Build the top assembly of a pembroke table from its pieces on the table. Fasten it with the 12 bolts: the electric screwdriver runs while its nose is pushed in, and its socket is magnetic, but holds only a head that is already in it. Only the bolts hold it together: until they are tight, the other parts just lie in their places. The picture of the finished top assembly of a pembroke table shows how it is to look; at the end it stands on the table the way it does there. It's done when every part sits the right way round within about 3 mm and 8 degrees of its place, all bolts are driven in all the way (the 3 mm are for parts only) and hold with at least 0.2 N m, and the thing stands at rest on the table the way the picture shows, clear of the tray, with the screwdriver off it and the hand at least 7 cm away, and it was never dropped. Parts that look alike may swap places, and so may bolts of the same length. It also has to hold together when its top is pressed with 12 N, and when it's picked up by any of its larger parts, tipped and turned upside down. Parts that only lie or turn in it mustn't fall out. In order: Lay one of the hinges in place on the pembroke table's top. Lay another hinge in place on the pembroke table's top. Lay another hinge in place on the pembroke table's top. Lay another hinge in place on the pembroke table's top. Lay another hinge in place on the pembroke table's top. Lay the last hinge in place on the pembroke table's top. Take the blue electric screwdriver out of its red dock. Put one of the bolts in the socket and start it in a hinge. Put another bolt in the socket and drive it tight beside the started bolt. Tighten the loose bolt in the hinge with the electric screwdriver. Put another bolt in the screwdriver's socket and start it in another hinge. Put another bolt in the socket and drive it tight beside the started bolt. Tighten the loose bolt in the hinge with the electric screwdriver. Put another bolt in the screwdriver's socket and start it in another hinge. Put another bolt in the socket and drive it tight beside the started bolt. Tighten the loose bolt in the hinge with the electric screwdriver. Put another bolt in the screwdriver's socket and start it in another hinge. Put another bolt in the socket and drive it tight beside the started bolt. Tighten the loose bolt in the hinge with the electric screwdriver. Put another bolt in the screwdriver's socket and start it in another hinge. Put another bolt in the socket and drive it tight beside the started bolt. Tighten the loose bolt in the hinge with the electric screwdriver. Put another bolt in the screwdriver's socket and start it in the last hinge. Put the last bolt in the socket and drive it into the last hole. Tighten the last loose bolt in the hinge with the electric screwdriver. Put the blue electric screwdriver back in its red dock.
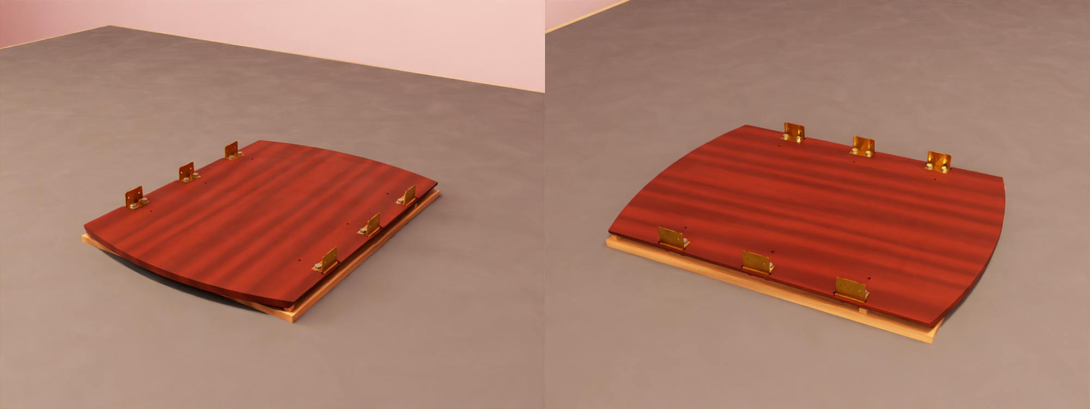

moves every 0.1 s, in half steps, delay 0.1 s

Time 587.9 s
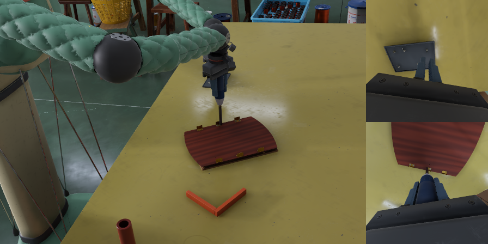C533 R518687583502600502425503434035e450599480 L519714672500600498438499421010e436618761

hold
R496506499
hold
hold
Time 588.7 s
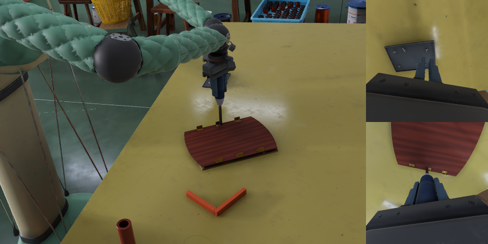C533 R518687583502600502425503434035e450599480 L519714672500600498438499422010e436618761

hold
hold
hold
hold
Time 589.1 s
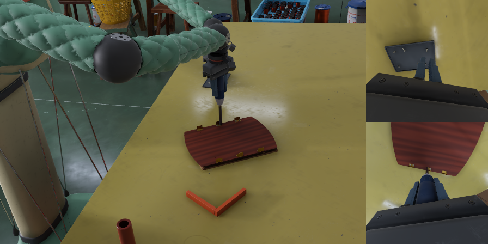C533 R518687583502600502425503434035e450599480 L519714672500600498438499422010e436618761

hold
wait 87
R495504497
R497500497502500501500
R498494492505500503500
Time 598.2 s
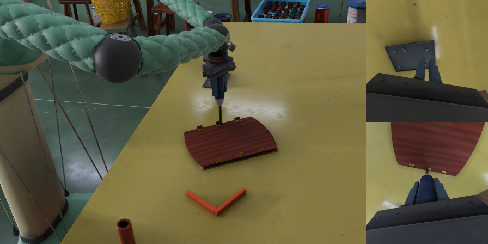C533 R518687583502600502425503434035e450599479 L519714672500600498438499422010e436618761

R502496483513500503500
R503500472522500504500
R504502468524500506500
R506504469522500506500
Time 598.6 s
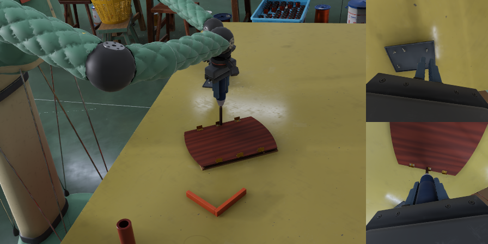C533 R519686578499599514424508435035e446601474 L519714672500600498438499422010e436618761

R507506471522500506500 L498496501
R505506472521500507500
R503506474518500505500
R504504478516500504500
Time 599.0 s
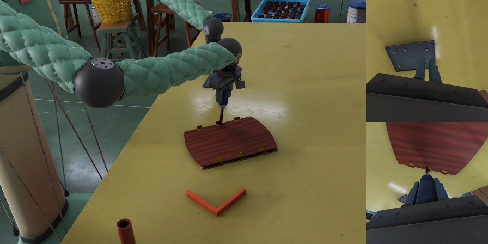C533 R521688573493595531424515437035e440608467 L519714672500600498438499422010e436617761

R500498485
R498492494 L498498499
R497486505491500498500 L498504499502494499500
R493480512486500495500 L499512498502488499500
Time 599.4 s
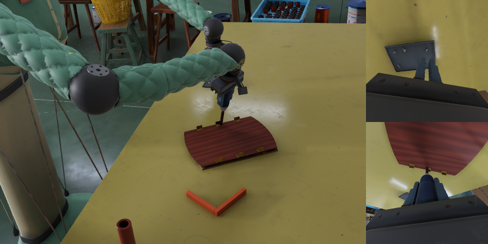C533 R522688571492593535424517438035e437610464 L519714672500600499438499421010e436617762

R487480520479500493500 L499524498500478500500
R480480526475500492500 L499532498499470498500
R477482529473500493500 L499534496501472498500
R475486530473500493500 L499530498502480499500
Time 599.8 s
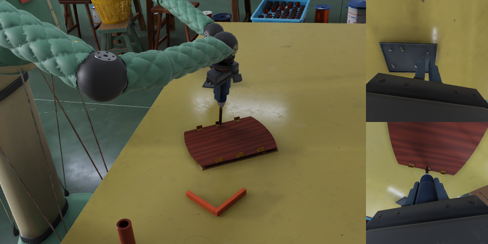C533 R519685575497598520424510435035e442604468 L519720672501600499453500412010e436621760

R476490527475500492500 L498522499500490500500
R480494524479500493500 L498514499500496500500
R486494516486500495500 L498506499
R493496506 L498502499
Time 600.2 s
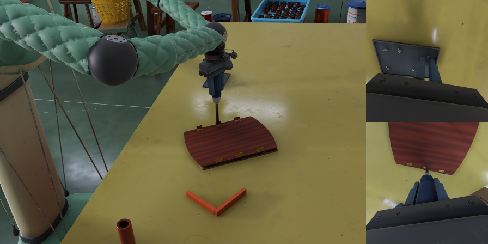C533 R515684581502600503425503434035e448598475 L520725672500600500459500409010e436624758

hold
hold
hold
hold
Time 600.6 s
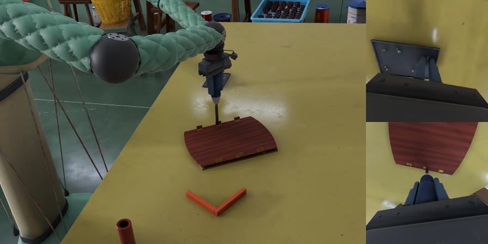C533 R515684581502600502425503434035e449597477 L520725672500600500459500409010e436624758

hold
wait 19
R496496501 L498496499500500500490
R496498501502500499500
R496500501
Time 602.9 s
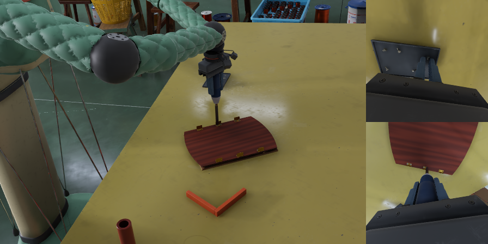C533 R515684582502600502425503434035e449597477 L520725672500600500459500409010e436624758

R498500499
R498500499
R498504499
R498506499500500500500
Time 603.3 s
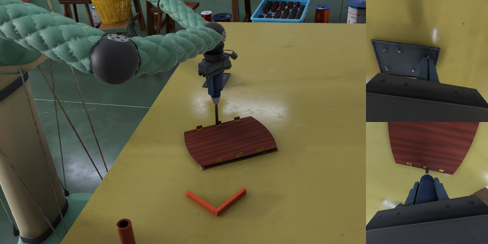C533 R515685582502600503425503434035e449598477 L520725672500600500459500409002e436624758

R498506499
R498506499
R496508499
R494508502
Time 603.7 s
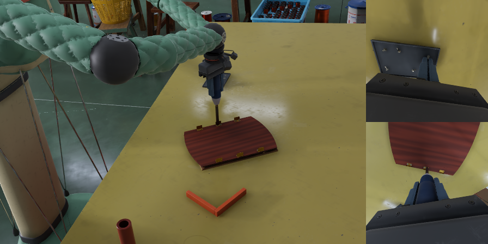C533 R515686582502600502425503434035e449598477 L520725672500600500459500409002e436624758

R495508505
R498510499
hold
R498506499
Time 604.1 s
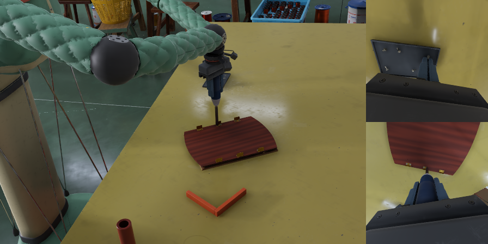C533 R515686582501600502425502434035e449599477 L519725672500600500459500409002e436624758

hold
hold
R496508499
hold
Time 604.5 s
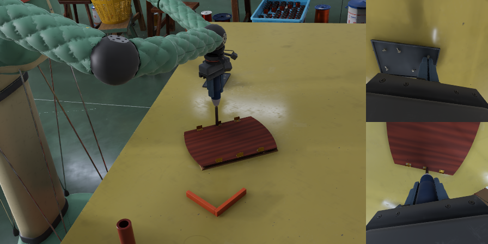C533 R515687582501600502425502434035e449599478 L520725672500600500459500409002e436624758

hold
hold
hold
hold
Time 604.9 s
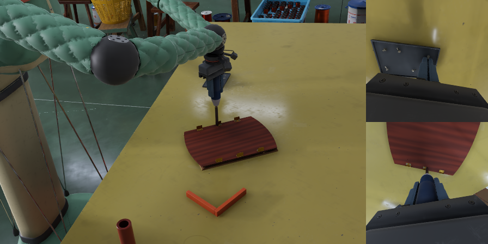C533 R515687582501600502425502434035e449599477 L520725672500600500459500409002e436624758

R498506499
hold
hold
hold
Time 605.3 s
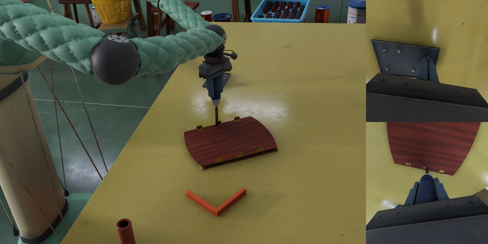C533 R515687582501600502425502434035e449599478 L520725672500600500459500409002e436624758

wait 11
R498504499502500499500 L499494498
R497498497504500499500 L499488498
R497494490508500500500 L498482499500496500500
R501496481516500504500 L496474495496484501500
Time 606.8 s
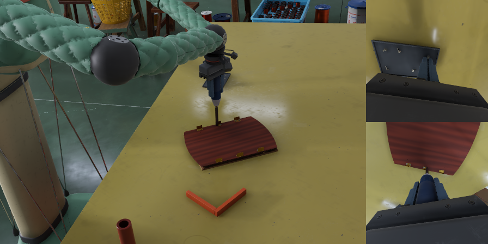C533 R515687582501600503425502434035e449599477 L520725672500600500459500409002e436624758

R503500472522500506500 L495470489493468504500
R504502470524502506500 L495472483490450509500
R504504470524502506500 L498474478487434512500
R505506472522500506500 L497478474485424514500
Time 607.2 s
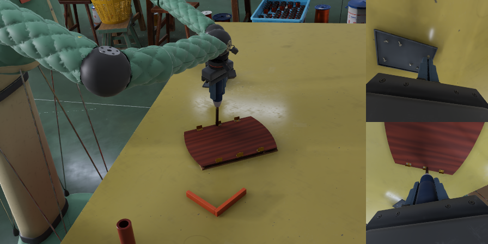C533 R516687577497598517424509435035e443603469 L520720670498600495481494402002e435623759

R505506472522500506500 L498482471484414519500
R506506476520500505500 L498484469486412525500
R504502478516500504500 L498484471487414527500
R503496487 L498486471488412530500
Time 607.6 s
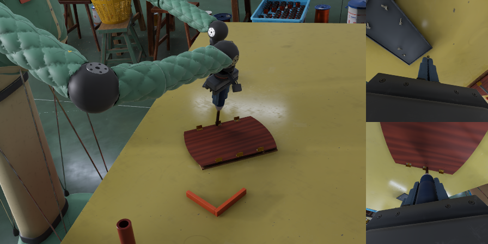C533 R518688571492594534424516437035e436609463 L519716665491598481542486410002e434626758

R500490494 L498486469489414534500
R498484494 L496486470492418538500
R498478494499500498500 L498486469493416541500
R499468504497496497500 L498486471493418543500e507524479
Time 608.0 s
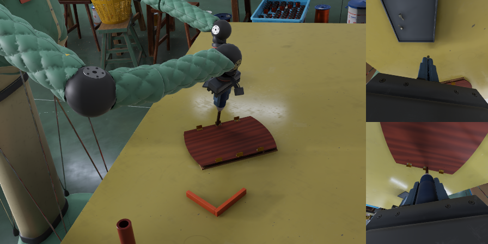C533 R519688570491593537424517438035e435610462 L519714659484592465589498454002e432631757

R501460518495492495500 L498486471494422547500
R500450537492486494500 L498488471497424551500
R501444556491482490500 L498490469498424552500
R499446573489478489500 L499488473498428554500
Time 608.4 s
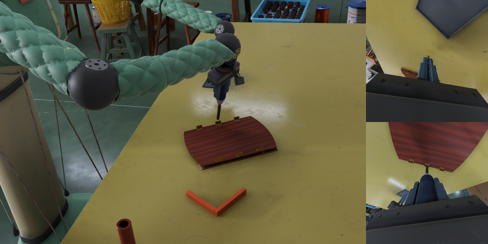C533 R519680573493594533428518433035e438605464 L518712652478584451594531511002e432634754

R498446584484476488500e561458577 L498488471498428561500
R500450589482474488500 L498488469499430565500
R502452591484472488500 L498490469502434566500
R502458589485472490500 L498490471502438568500e515520473
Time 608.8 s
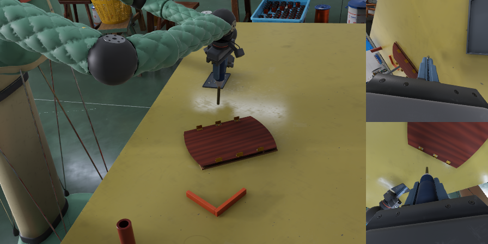C533 R520670591496598521442515420035e449596477 L518710646473573437555565552002e431639752

R500460589483472490500 L498490469503440572500
R501468585483474492500 L498490471505444571500
R500474583485474492500 L498490471506446575500
R498484569488480493500 L501490473507450577500
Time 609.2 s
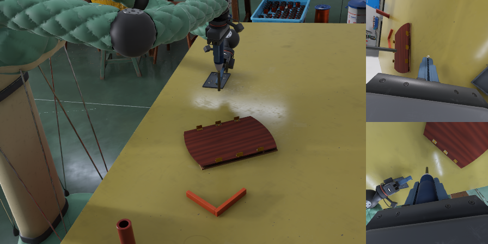C533 R521663610500600508461508408035e459588496 L518708640468560426490575565002e433641748

R497492549490486494500 L500492471507452579500
R497500526495490497500 L498494471508456581500e519518470
R498502509 L499494473508460583500
L498494471509462585500
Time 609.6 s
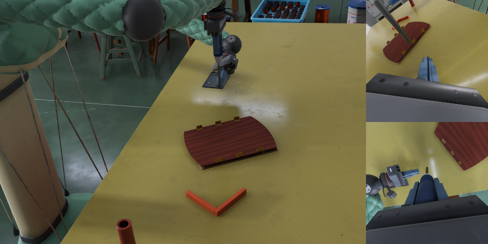C533 R521662622503600501472502404035e464585509 L519706634466544417431548554002e435644745

R498496499500500500500 L498496471508466583500
L499494473507472579500
L499492473508478573500e523512469
L496492472508484558500
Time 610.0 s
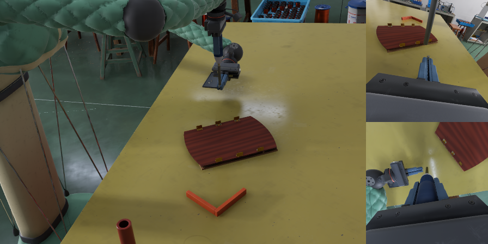C533 R521663622503600501473502404035e464585510 L520705628465528411406492535002e436647741

L495490474505488540500
L494490477501492520500
R496494499 L494490485500496508500
L496494493501500502500
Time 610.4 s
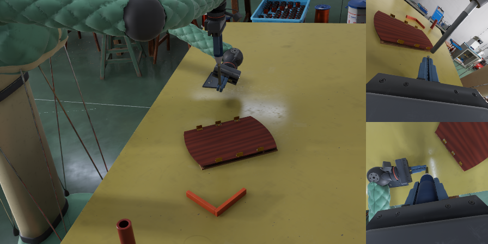C533 R521663622502600501473502404035e464585510 L519704622465520408411462525002e438648739

hold
hold
hold
L498496499
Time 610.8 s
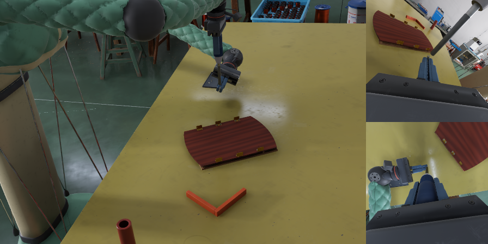C533 R521663622502600501473502404035e464585510 L519704622465519408412461525002e438648738

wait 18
L498494501
L497488503
L497484503
L496484501
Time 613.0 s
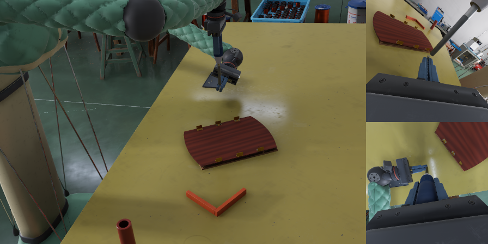C533 R521663622503600501473502404035e464585510 L519703622465519408412461525002e438648739

L498486499
L496490499
L494492500
L494494500
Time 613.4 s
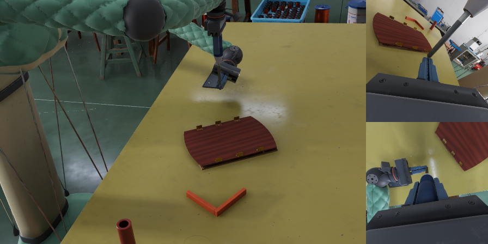C533 R521663622503600501473502404035e464585510 L519701622465520408412461525002e438647740

L496494499498500492500
L498496499494500477500
L499496498491500467500
L501496498488500466500
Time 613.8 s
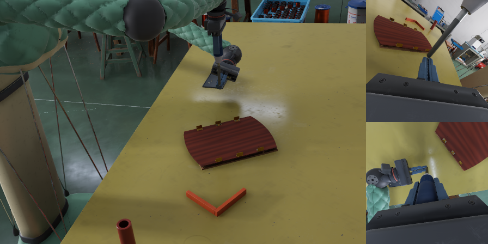C533 R521662622502600501473502404035e464585510 L519701622467521408409468526002e437647741

R498498499499518496500 L503494497489500468500
R498498501498554499500 L503496497492500471500
R498498501499584498500 L501496498494500477500
R498498501499598498500 L501496498
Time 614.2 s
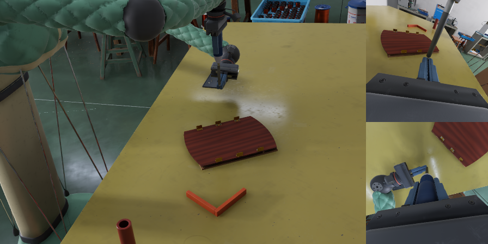C533 R521662622502600500456501410035e464585510 L520701622472522406404492527002e434649741

R498498499502562499500 L499494496497500497500
R496498499502482499500 L498494499
R496498499502422499500
R496496501502398499500
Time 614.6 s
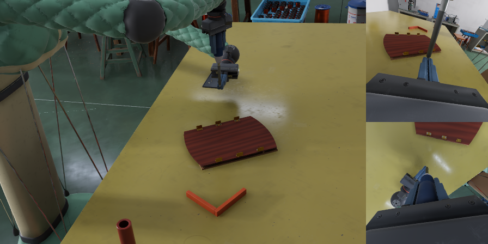C533 R521663622502600499427501431035e464586510 L520701622473521406404498527001e433650741

R498496501500398500500
R498498499500400500500
R498498499502400499500
R498498499502400499500
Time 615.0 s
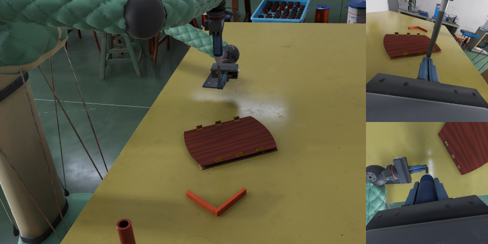C533 R521663623502600500493501400035e464584511 L520701622473521406404498527002e433650741

R496496499500430500500
R496494499500488500500
R496494499500524500500
hold
